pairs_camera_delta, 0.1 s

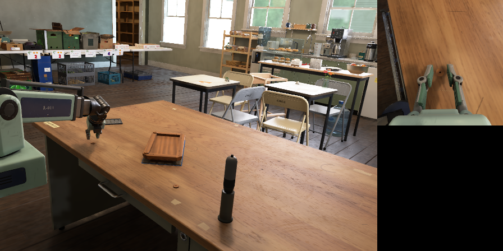R -458 48 1508, -34 56 75, 88 -9 47, 32. Base. Camera 578, 6 -95 -31

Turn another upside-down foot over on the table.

position x=+0 y=+10 z=+0 rotation rx=+13.8 ry=-1.0 rz=+7.3
